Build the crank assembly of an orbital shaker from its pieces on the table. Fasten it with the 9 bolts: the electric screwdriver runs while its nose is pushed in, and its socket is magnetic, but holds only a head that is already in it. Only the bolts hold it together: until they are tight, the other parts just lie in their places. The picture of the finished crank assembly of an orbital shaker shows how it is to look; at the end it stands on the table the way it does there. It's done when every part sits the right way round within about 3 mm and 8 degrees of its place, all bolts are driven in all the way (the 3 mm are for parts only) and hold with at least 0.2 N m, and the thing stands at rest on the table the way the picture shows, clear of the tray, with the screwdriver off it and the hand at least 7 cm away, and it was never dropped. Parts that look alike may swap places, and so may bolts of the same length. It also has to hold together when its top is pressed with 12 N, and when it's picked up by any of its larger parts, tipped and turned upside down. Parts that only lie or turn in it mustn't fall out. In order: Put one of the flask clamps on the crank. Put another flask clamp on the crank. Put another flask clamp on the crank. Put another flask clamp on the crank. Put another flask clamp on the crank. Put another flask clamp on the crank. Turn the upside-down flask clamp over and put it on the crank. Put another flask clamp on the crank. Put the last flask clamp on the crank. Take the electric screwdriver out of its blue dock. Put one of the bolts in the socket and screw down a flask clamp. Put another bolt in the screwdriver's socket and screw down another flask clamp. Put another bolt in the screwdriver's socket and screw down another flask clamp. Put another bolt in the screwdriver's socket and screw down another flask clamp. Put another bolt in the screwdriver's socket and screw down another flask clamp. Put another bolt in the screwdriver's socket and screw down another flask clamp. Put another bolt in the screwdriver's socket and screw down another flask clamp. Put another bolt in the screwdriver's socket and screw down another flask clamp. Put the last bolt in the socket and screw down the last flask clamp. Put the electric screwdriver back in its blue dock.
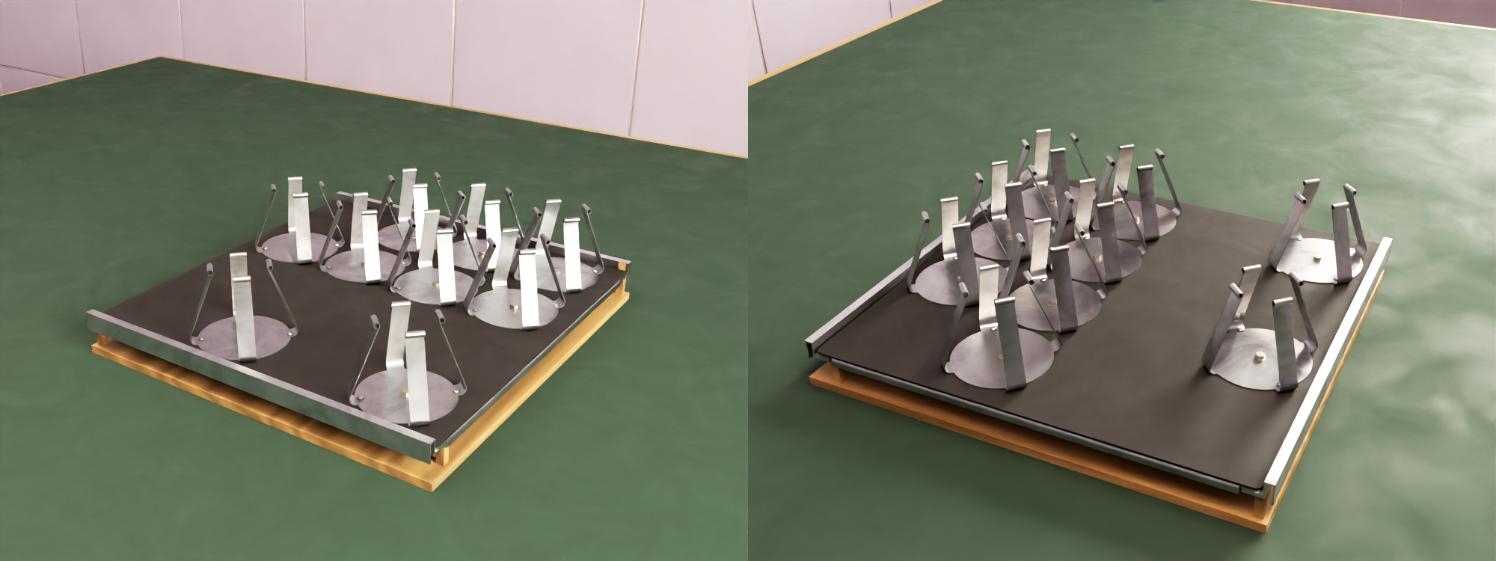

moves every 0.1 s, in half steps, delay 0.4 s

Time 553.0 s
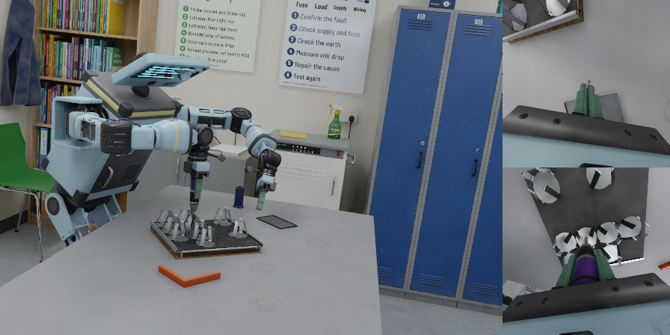C512 R469632709502600500545499410033e410578660 L527655776487586451480546587002e500579863

L420478499469472545500
L425478505469476545500
R498510498 L430478512468478547500
L435476523470480549500
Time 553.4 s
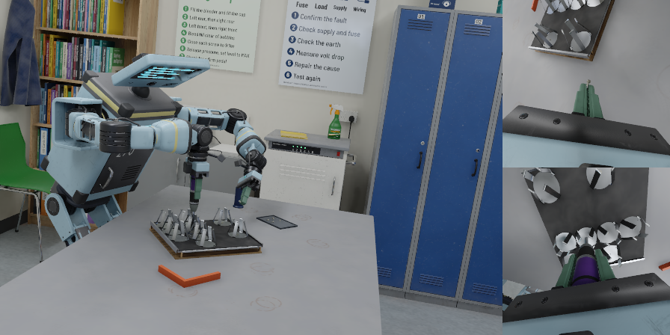C512 R469632709502600500545499411033e409578659 L510651775482568429446554565002e494582878

R500510498 L438478533470484549500
L439480541470488549500
R500510498 L442482546472490551500
R500510498 L453484545474492547500
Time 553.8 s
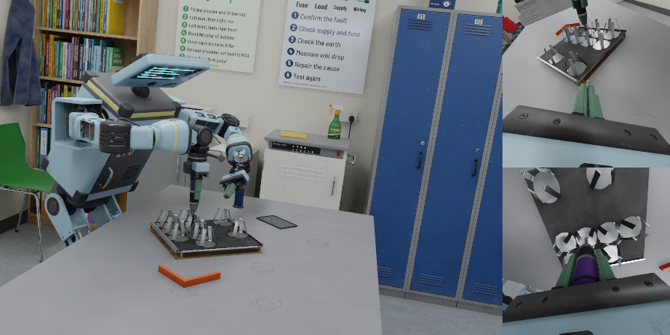C512 R469632709502600501545500411033e409578659 L494646777477542412419542541002e486590890

R502510498 L461486540477496540500
L473490527483498528500
R502510500 L484494516490500517500
L493498507495500507500
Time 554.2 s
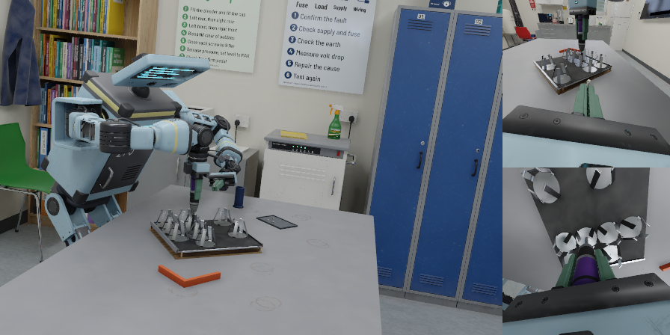C512 R469632709501600501545500410033e409578659 L482641784476518405406519527002e474595901

R500510500
hold
R500510500
R498510502
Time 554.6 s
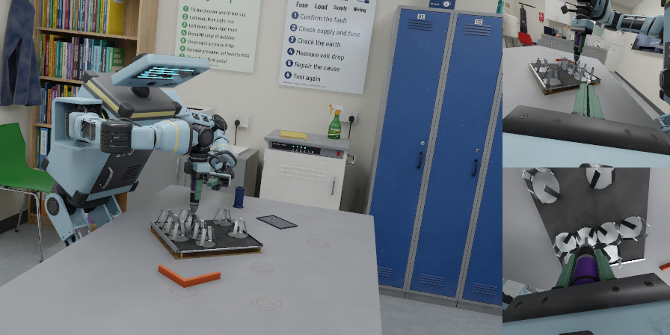C512 R470633709501600500545500410033e410578660 L476639791476500403403500524002e470595904

hold
R498510500 L500500498
hold
R498510500
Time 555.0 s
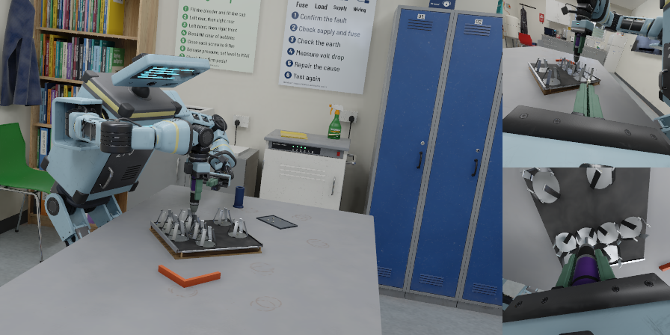C512 R470633709501600500545500411033e410578660 L476639791477499403403500523002e470595904

hold
hold
hold
hold
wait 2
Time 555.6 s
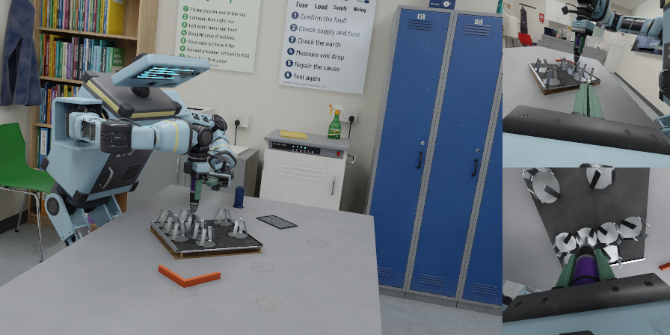C512 R469633709501600500545499411033e410578659 L476639791476499403403500524002e470595904

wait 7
R498508500 L500500496
R498504498 L498500486
R498498498 L494500469e518512484
R498490498 L488500448
R498478498 L486500432
R498462498 L482500427
R500444498 L482500433
R500434500 L484498446
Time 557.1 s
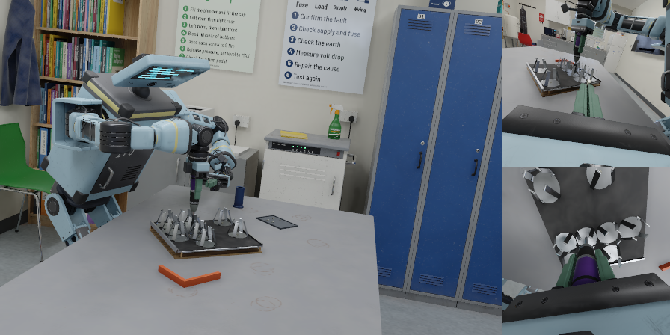C512 R469632709501600500545500411033e409578659 L475639786476499403403500524002e472596903

R501430506500504500500 L488500460
R499436522500508500500e511460513 L495502477
R499446542500514500500 L497502490
R500458568498522500500
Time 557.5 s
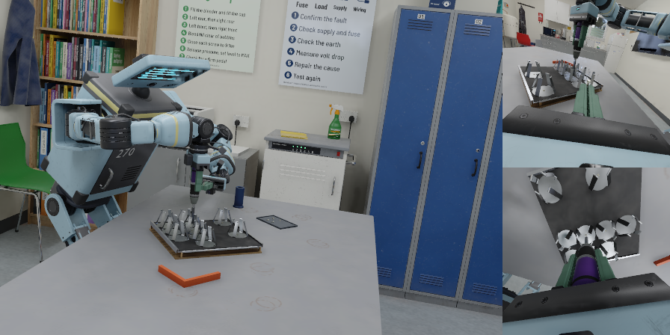C512 R469625708501600500544500410033e409575659 L472639773476499403403500524002e478605895

R502468587500528500500
R503474599500532500500
R502476603500536500500
R502478607500536500500
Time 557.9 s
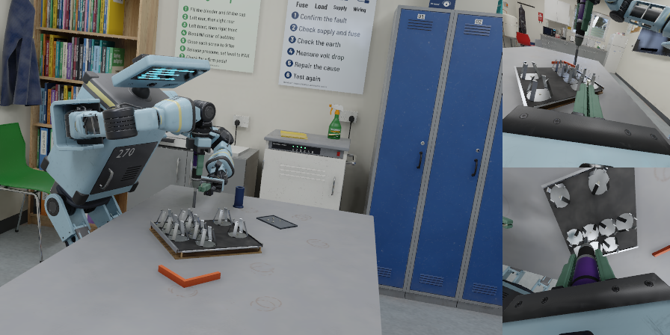C512 R469611715501600500537500407033e411567662 L470639767477499403403500524002e480609891

R502478603500534500500
R502476601500534500500
R503476595500534498500
R502476585502532498500
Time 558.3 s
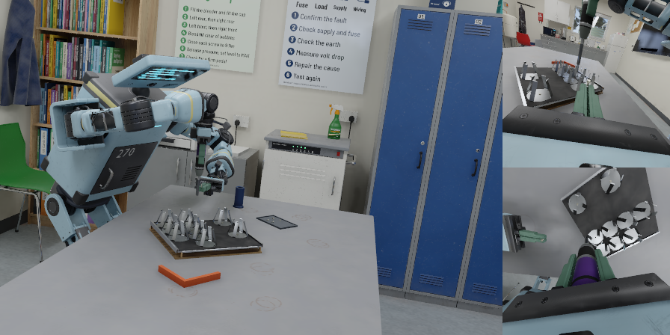C512 R469605736501600500513500401033e422562674 L470639767477499403403500523002e480609891

R502480569502524500500
R501488546500516500500
R499494528500510500500
hold
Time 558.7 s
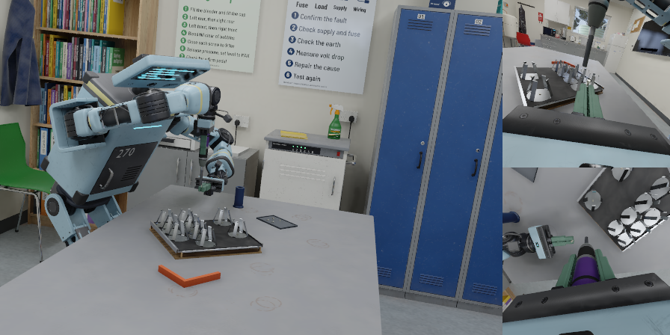C512 R470601758501600500488500401033e431556689 L470639767477499403403500523002e480609891

R500498502
hold
hold
hold
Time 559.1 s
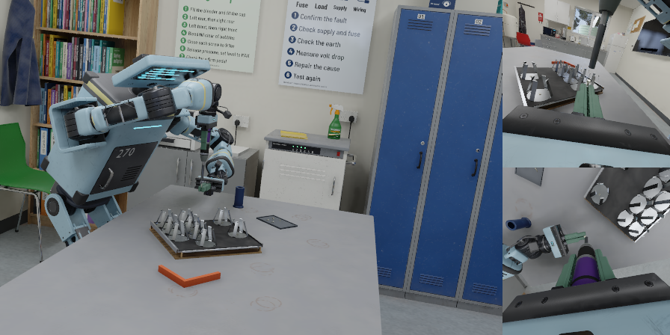C512 R470598767501600500476500403033e434553699 L470639767477499403403500523002e480609891

L500500500500500500509
hold
hold
L500500500500500500509
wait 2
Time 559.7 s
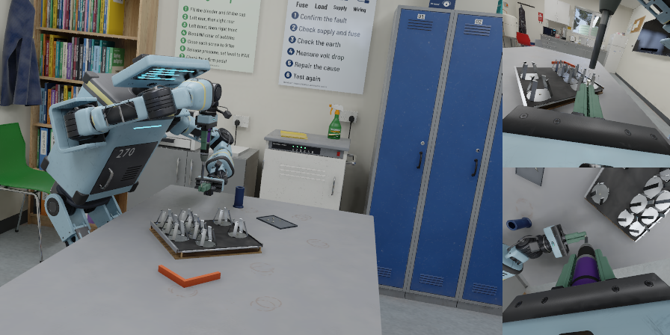C512 R470598767501600500477501403033e434553699 L470639767477499403403500523002e480609891

hold
hold
hold
L500500500500500500509
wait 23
R500500502
R500504502
R500512504
R499518506e502502502
R499518506
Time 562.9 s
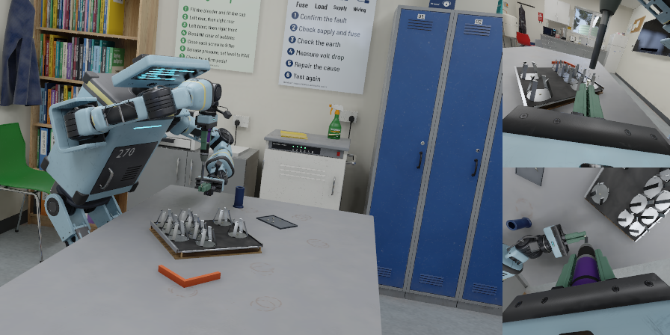C512 R470599767501600500477501403033e434553699 L470639767477499403403500523003e480609891

R500514504
R500512502
R500506502
R500504502
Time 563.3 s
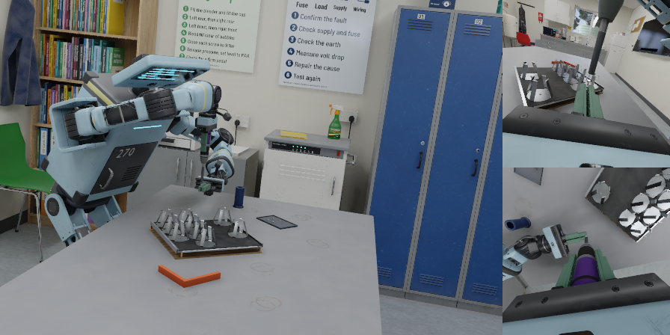C512 R470601768501600501477501403033e435554699 L470639767477499403403500523003e480609891

R500506500
R500506498
R500506498
hold
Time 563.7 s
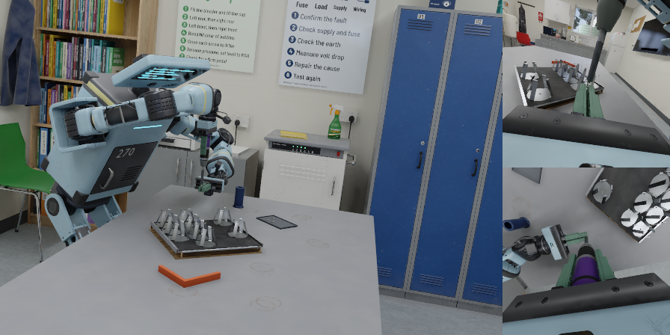C512 R470604768501600500477501403033e435554699 L470639767477499403403500523003e480609891

hold
hold
hold
hold
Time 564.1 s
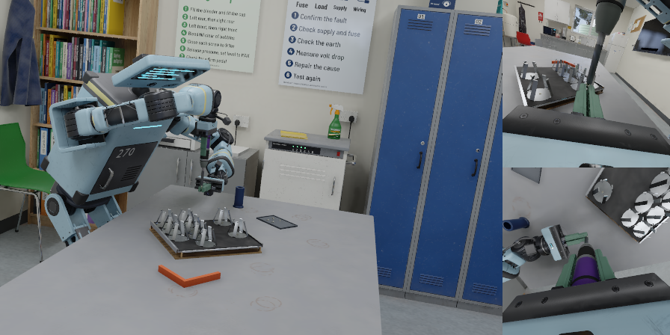C512 R470605768501600501477501403033e435555699 L470639767477500403403500523003e480609891

hold
hold
hold
hold
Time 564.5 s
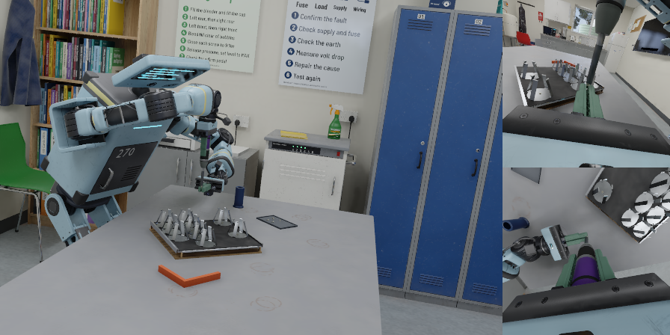C512 R470605768501600501477501403033e435555699 L470639767477500403403500523003e480609891

R500500502
R500498502
R500496502
R500494502
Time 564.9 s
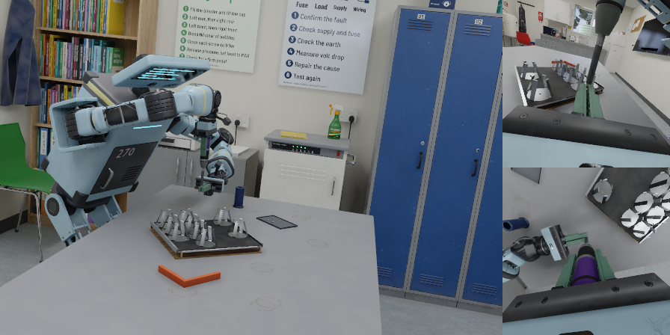C512 R470605768501600501477501403033e435555699 L470639767477500403403500523003e480609891

R502494502
hold
R502500502
R500502500
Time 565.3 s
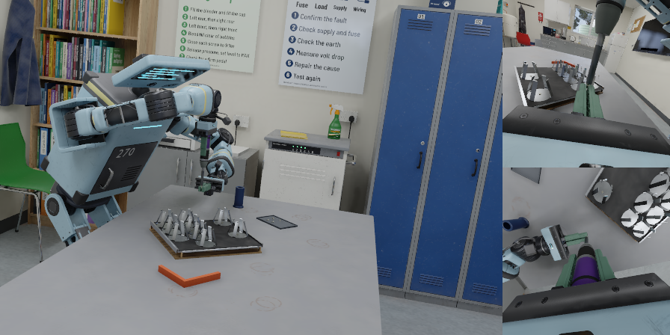C512 R470605768501600500477500403033e435555699 L470639767476499403403500524003e480609891

R500504500
R498504500
hold
R498502498
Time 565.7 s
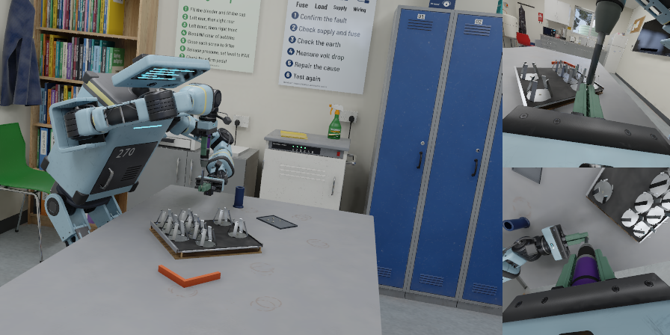C512 R471604769501600500477501403033e436555700 L470639767477499403403500523003e480609891

hold
hold
hold
hold
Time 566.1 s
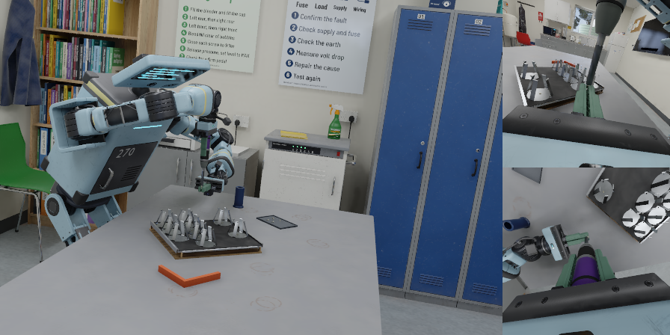C512 R471605769501600501477501403033e436555700 L470639767477500403403500523003e480609891

hold
hold
L500496500498500500490
R500500500
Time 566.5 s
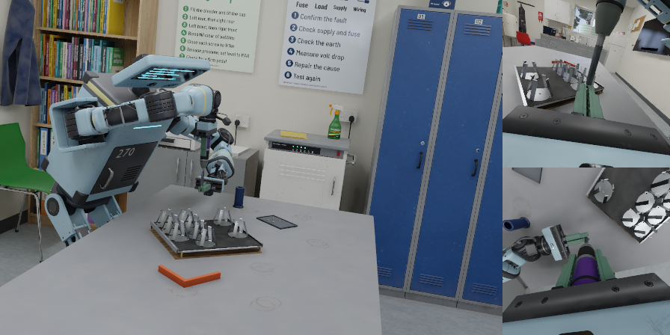C512 R471605769501600501477501403033e435555699 L470639767477500403403500523003e480609891

hold
R502500498500498500500
R504498496500496500500
R505500495500494500500
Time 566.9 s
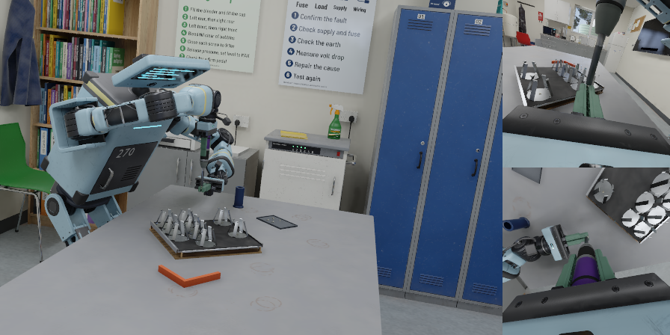C512 R471605769501600501477501403033e435555699 L470639767477500403403500523002e480609891

R501500494498492500500
R498500496498490500500
R496500500500490500500
R496502502500492500500
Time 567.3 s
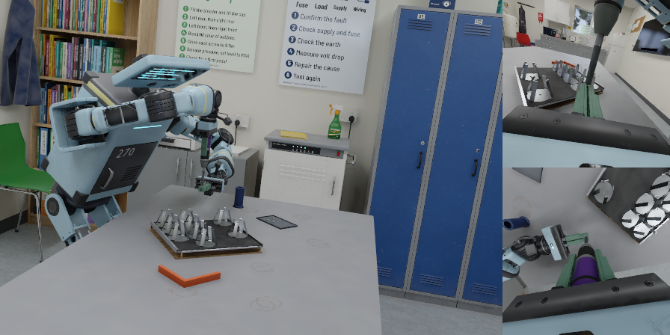C512 R471605768501600501479501402033e435555699 L470639767477499403403500523002e480609891

R498502504500492500500
R500502504500490500500
R502500504500490500500
R502500502500492500500
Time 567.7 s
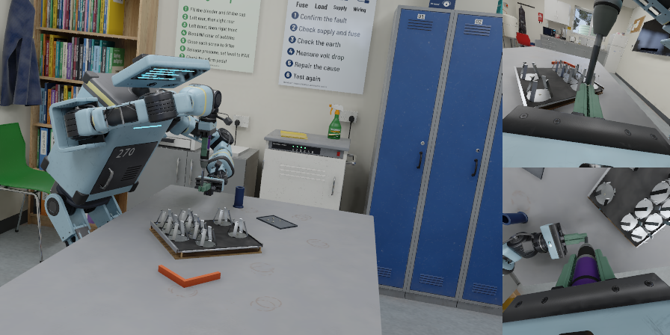C512 R471605768501600501486501401033e435556699 L470639767476499403403500524002e480609891

R502500498502492500500
R500500496502490500500
R500500496500490498500
R498500498500490498500
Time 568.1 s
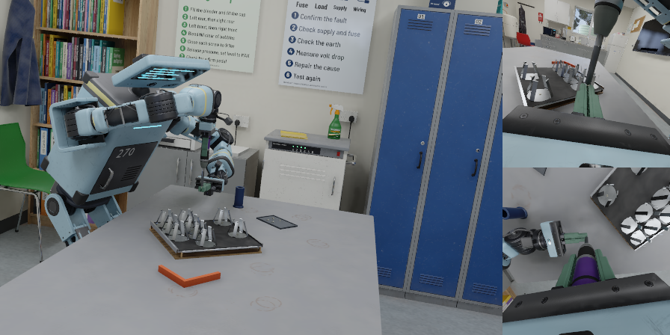C512 R471605768501600500492500400033e436556699 L470639767477499403403500523002e480609891

R498498500500492500500
R498500502498492500500
R500500504498492500500
R502500502500490500500
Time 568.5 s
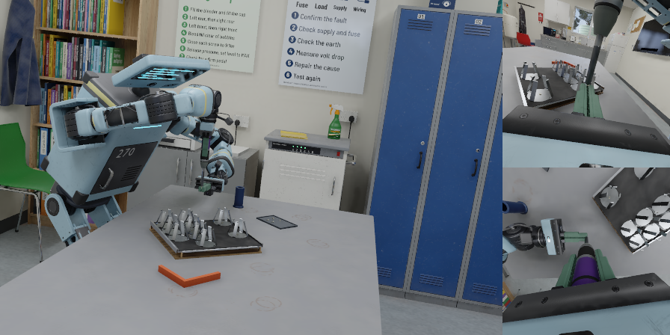C512 R471605768501600501499501400033e436557699 L470639767477499403403500523002e480609891

R502498500500490500500
R502498500500492500500
R502498500500492500500
R502498500500488498500
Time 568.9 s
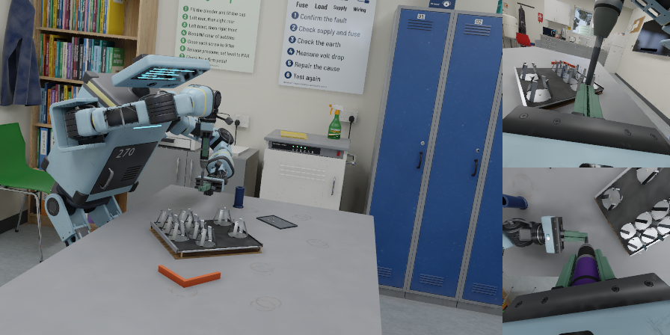C512 R471605768501600500506500400033e436557699 L470639767476499403403500524002e480609891

R500500500500484498500
R500500500500470498500
R500498502500452498500
R500498502500438498500
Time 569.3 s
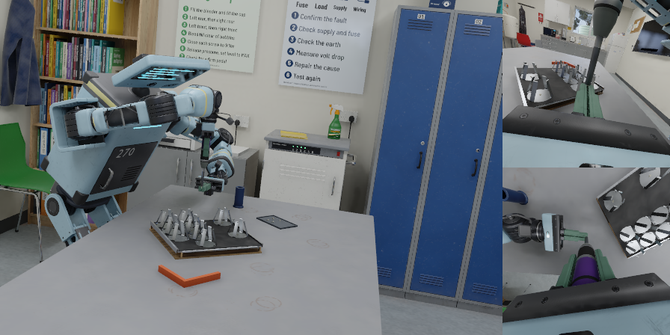C512 R471605768500600500511500401033e436557699 L470639767477499403403500523002e480609891

R500500502500432498500
R500500500500428500500
R500500500500430500500
R500500502500430498500
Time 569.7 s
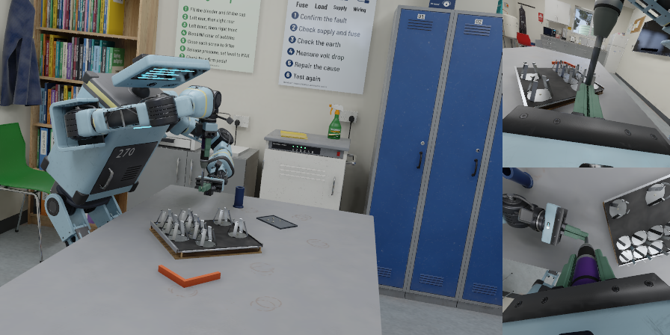C512 R471605768501600500539500408033e437559699 L470639767477499403403500523002e480609891

R498500502500430498500
R498500502500442498500
R500500502500458498500
R500500500500476500500
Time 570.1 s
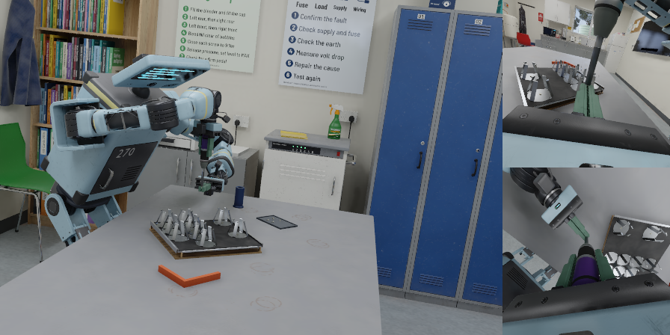C512 R471605768500600500580500440033e438562699 L470639767477499403403500523002e480609891

hold
hold
hold
L500500500
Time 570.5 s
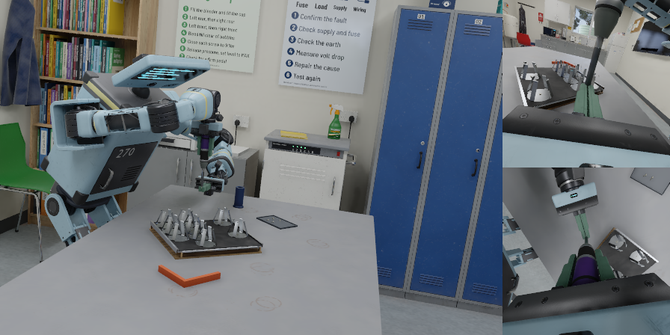C512 R470606768501600500596499473033e438564700 L470639767477499403403500523001e480609891

hold
L500500500500500500514
L500500500500500500508
hold
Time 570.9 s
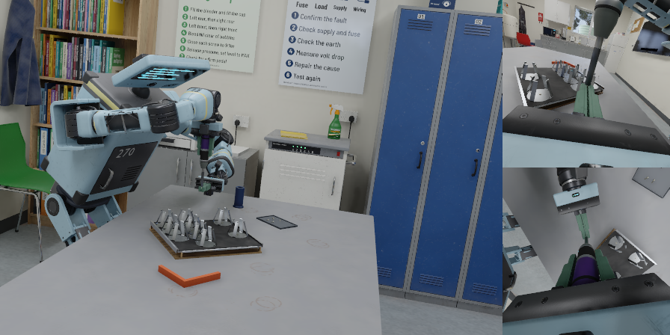C512 R470606768500600500597500476033e438564700 L470639767477499403403500523001e480609891

hold
R500496500
R500494500
R500488500
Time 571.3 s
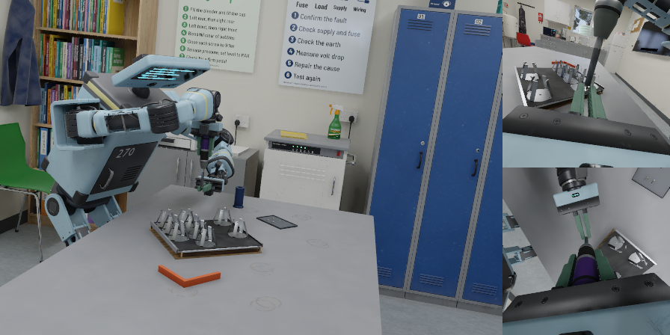C512 R470606768501600500597499476033e438564699 L470639767476499403403500524008e480609891

R500484500
R500480500
R500484500
R500488500
hold
